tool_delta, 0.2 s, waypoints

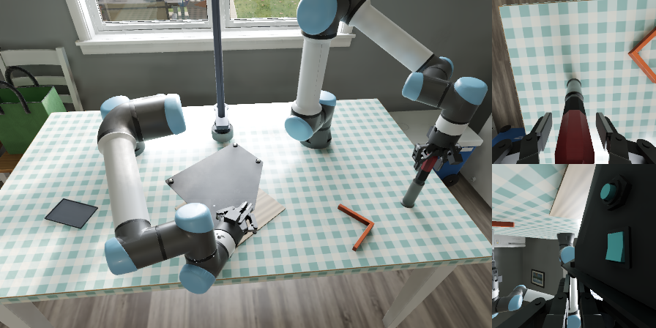R 4 717 590, 39 23 89, -91 -2 41, 8. L 603 686 754, 0 100 1, -100 0 -4, 60. Camera 1638, 1 67 74, 100 -1 0

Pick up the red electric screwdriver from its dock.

R502500501500500500499 L500500500500500500462
